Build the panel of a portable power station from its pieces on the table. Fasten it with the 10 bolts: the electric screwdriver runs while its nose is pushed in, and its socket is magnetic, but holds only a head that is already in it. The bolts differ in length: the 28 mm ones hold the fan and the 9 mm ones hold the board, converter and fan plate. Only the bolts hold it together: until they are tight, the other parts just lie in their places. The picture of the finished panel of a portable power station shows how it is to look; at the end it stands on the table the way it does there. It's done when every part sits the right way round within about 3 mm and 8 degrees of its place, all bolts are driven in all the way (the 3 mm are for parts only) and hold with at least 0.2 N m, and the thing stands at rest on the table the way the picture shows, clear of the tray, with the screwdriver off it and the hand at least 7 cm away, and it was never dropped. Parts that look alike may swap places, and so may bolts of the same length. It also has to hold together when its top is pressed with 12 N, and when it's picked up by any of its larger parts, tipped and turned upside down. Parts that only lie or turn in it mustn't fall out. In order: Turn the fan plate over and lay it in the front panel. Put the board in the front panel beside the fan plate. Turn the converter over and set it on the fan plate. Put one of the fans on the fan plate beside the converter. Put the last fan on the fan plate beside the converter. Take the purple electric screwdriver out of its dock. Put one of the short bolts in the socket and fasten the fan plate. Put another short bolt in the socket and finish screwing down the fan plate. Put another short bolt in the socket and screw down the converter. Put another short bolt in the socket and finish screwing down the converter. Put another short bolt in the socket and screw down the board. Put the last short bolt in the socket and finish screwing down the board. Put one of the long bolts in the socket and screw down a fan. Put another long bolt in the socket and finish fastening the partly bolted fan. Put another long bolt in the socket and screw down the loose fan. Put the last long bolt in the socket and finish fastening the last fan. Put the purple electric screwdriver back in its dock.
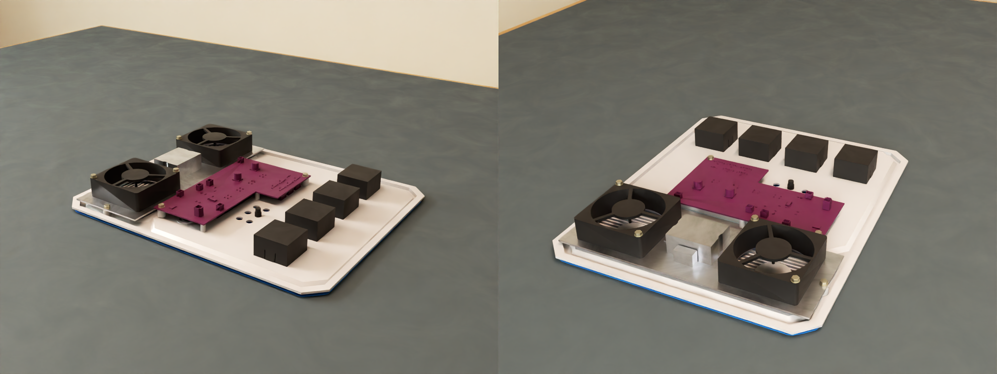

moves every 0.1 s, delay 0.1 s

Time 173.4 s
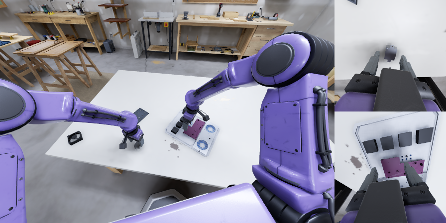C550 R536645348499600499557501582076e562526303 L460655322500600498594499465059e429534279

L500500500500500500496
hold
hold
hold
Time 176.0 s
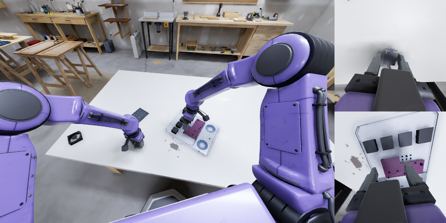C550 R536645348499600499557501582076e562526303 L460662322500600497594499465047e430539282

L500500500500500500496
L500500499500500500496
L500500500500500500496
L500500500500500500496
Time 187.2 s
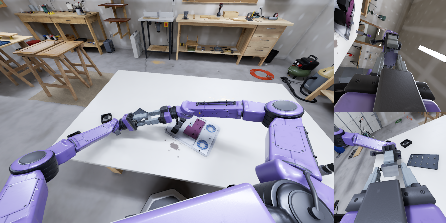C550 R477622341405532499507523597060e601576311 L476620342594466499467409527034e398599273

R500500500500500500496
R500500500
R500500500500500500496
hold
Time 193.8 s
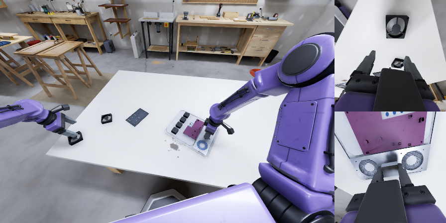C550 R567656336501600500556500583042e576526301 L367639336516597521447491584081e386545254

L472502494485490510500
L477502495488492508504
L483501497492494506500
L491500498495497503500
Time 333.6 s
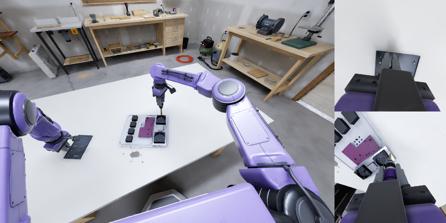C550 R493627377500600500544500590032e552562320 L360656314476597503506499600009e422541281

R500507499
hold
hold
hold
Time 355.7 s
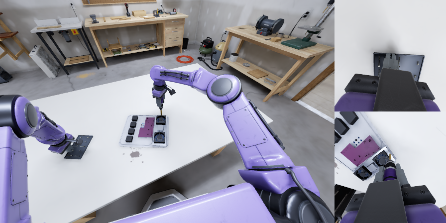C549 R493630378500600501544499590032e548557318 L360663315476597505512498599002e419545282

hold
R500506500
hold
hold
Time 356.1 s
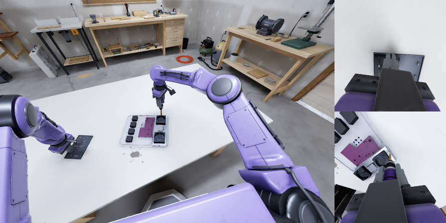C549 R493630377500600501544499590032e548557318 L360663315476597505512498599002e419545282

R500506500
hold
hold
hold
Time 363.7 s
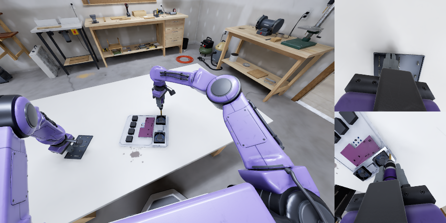C549 R493630378500600501544499590032e548557318 L360663315476597505512498599002e419545282

hold
hold
hold
hold
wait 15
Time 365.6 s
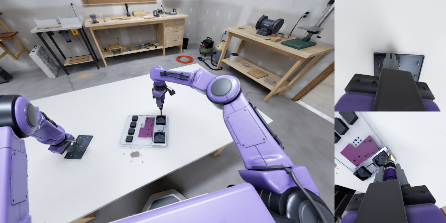C549 R493630378500600501544499590032e548557318 L360663315476597505512498599002e419545282

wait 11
R500506500
hold
hold
hold
hold
hold
R500505500 L500497501
R500502500 L501487500
R500497500 L506478499499500498500
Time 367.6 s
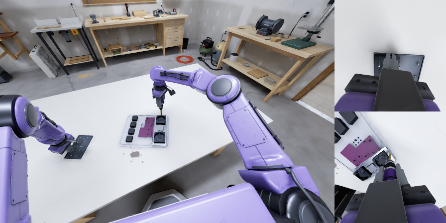C549 R493630378500600501544499590032e548557318 L360663315476597505512498599002e419545282

R500491500 L521477497498500492500
R500485500 L536483494497500486500
R500473500 L548490492497499481500
R500463498 L552495489497499478500e492485486
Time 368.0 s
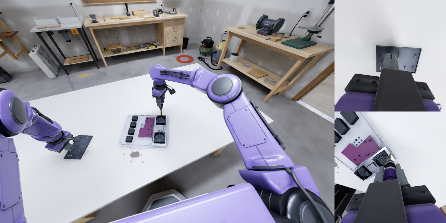C550 R493628377500600500544500590032e548556317 L366656313483599503512499599002e421538278

R499460493 L555497489497499477500
R498464485 L555498490497500476500
R495474469 L556498491497500476500
R493483453e521468488 L556497491497500476500
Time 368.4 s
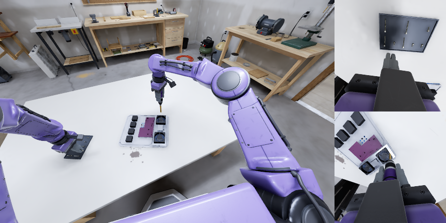C550 R492615375500600501544499590032e549549315 L385654310509600500511499599002e418532274

R491489441 L556496491497499477500
R490490438 L555495491497499477500
R490491438e513472484 L555495490497500477500
R490491438 L555495491497500477500
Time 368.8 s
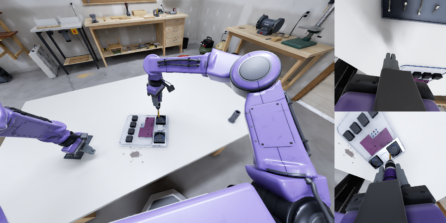C550 R490610357500600501544499590032e556537311 L404652308536593497510500600002e413531270

R490491437 L555495491497499477500
R490490437e505476481 L555495491497499477500
R491491437 L554494490497499476500
R491491437 L554494490497500476500
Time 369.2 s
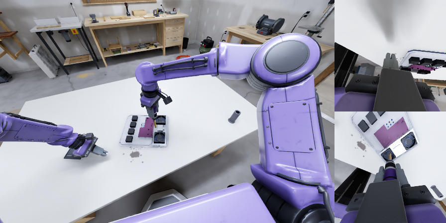C550 R486607335500600501544499590032e559528304 L423651305560580494509500600002e407533267

R491491438e498481481 L553493491497500476500
R490491439 L552493491497499477500
R490490441 L552493490497499477500e485524503
R491491445 L552493490497499477500
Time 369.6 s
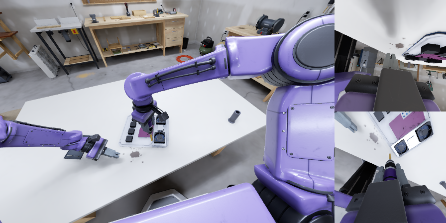C550 R483604314500600501544499590032e559521297 L442649302580560492510501600002e400540267

R493493455 L552493491497499477500
R495495468 L551493492497499477500
R496497481 L549493493497499477500
R498498489 L545493493497499478500
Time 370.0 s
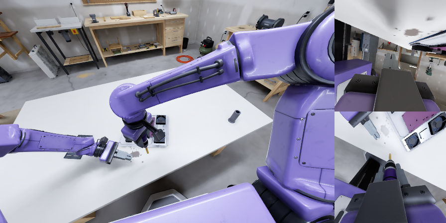C550 R481601297500600501544499590032e557516291 L461646299593536490509502600002e395549269

L540494494497499479500
L535495495497499481500
L529496496498499483500
L522497497498499486500
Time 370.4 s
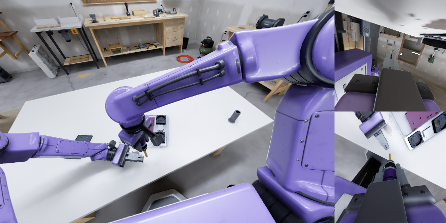C550 R480601294500600500544500590032e557515289 L476643296599511490510503599002e393562272

L513499498499499491500
hold
hold
hold
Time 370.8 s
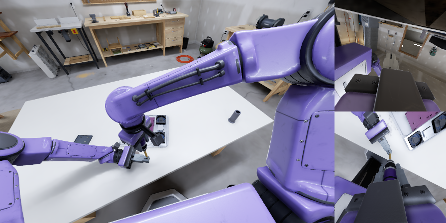C550 R480601294500600500544500590032e557515289 L482643296600497491509503600002e393570273

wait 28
L500499500500500500509
L498496501
L494491502500500500509e499490498
L493489502500500500509
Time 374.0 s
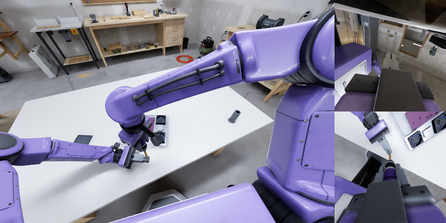C550 R480601294500600500544500590032e557515289 L481642296600497491509503600003e393570273

L495489501500500500509
L499490501500500500509
L500490500
L500491500500500500509
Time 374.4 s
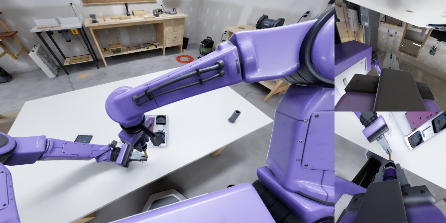C550 R480601294500600500544500590032e557515289 L479638297600498491509503600003e392566272

L500491500500500499509
L500493500
hold
L501499500500500499509
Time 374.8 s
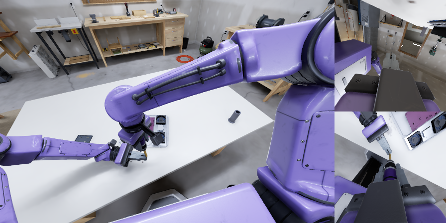C550 R480600294500600500544500590032e557515289 L479636297600498491509503600003e392564271

L501502500
L502506500
L504507499
L504506499
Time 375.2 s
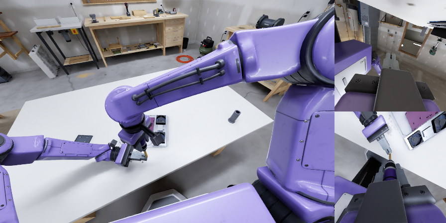C550 R480601294500600500544500590032e557515289 L480637297600497491509503600003e392565271

hold
hold
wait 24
L500498500
L500496500
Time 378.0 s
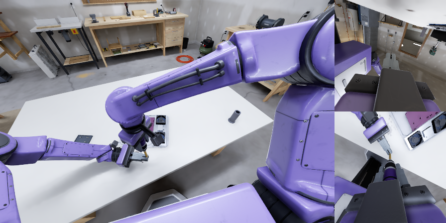C550 R480601294500600500544500590032e557515289 L481639296600497491509503600003e393567272

L500495500
L500494500
L500494500
L500494500
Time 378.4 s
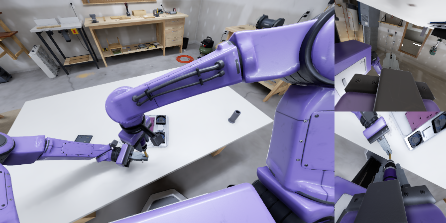C550 R480601294500600500544500590032e557515289 L481637297600497491509504600003e392565272

L500494500
hold
L501496499
L501498499
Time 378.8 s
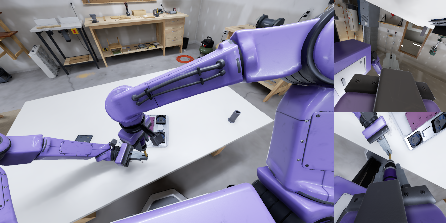C550 R480600294500600500544500590032e557515289 L480636297600498491509503600003e392564271

L501501500
L500504500
hold
hold
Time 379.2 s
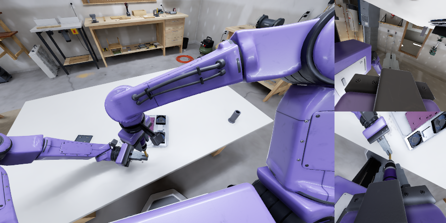C550 R480601294500600500544500590032e557515289 L481636297600498491509503600003e392565271

hold
hold
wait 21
L500500500500500500515
L500500500500500500507
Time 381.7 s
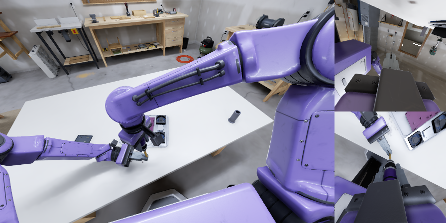C550 R480601294500600500544500590032e557515289 L480637297600498491509503600003e392565271

hold
hold
L500501500
L498502500
L495504500
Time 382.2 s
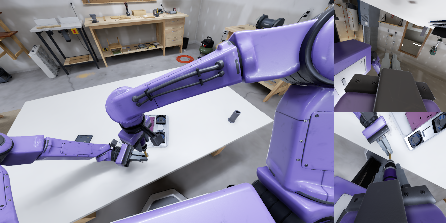C550 R480601294500600500544500590032e557515289 L480637297600498491509503600009e392565271

L489504501
R501501503 L483503501
R504504509 L477502502500500501500
R508510519e506507512 L470502504500500504500
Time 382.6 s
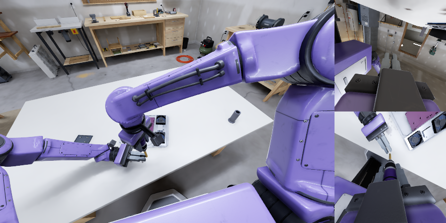C550 R480601295500600500544500590032e557515289 L477638297600498491509503600009e391566270

R513515529 L464503510500500510500
R517520537 L460505514501500516500
R520523543 L459506516501499520500
R521524543 L458507516501499522500e508466495
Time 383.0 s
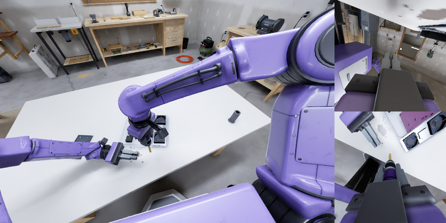C550 R484606303500600500544500590032e560518294 L465639300599507492508504600009e389561267

R519524540 L457507515501499523500
R515523531 L457507516501499523500
R510522522e503513514 L457506516501499523500
R506521511 L456506516501499523500
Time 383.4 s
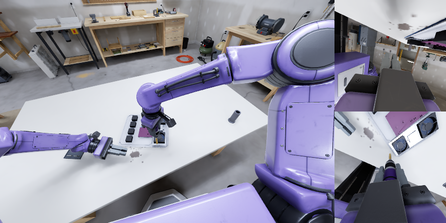C550 R490615318500600500544500590032e563524300 L450642305594534493505505600009e392549265

R502519504 L456506515500499523500
R501515500 L455506515501499522500
L455506515501499522500
L455505516501499523500
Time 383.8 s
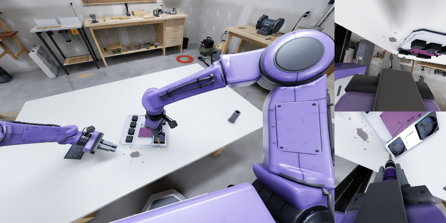C550 R492623321500600500544500590032e562527304 L434644310581558495502506600009e397542265

L455505516500499523500
L455505517501499523500
L454505517501499523500
L454504516501499523500
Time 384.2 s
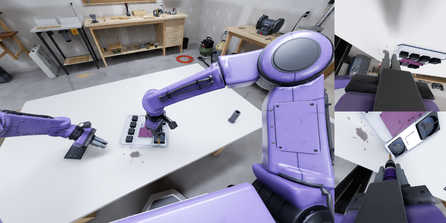C550 R492624321500600500544500590032e562528304 L418646316563578496499505600009e403537268

L454503516501499523500
L454503516501499523500
L454503516501499523500
L453503516501499523500
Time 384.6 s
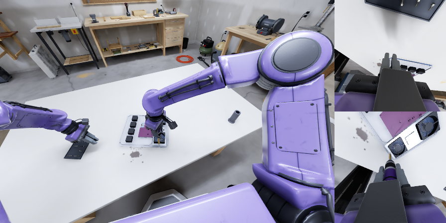C550 R492623321500600500544500590032e562528304 L401647321540592498497504600009e410535271

L453503516501499523500
L453503516501499523500
L454503516501499523500
L453503516501499523500
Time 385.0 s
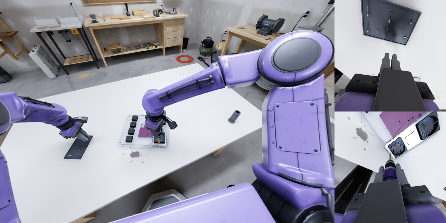C550 R492623321500600500544500590032e562528304 L384648327514599499495502600009e416538277

L453502516501499523500
L456505515501499521500
L464511513501500518500
L474518509501500513500
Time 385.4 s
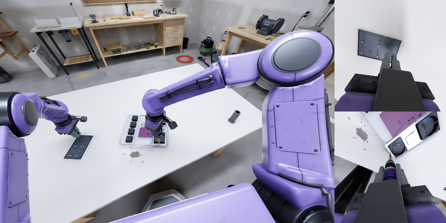C550 R492623321500600500544500590032e562528304 L367649332487599499493500600009e422544282

L486522505500500508500
L494519501
L500512500500500501500
hold
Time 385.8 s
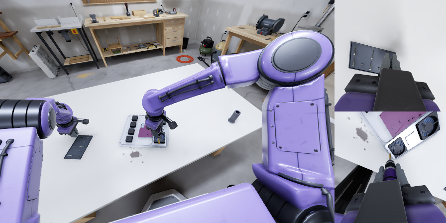C550 R492623321500600500544500590032e562528304 L360656335475597499493499600009e423552286

hold
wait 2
L500500500
hold
hold
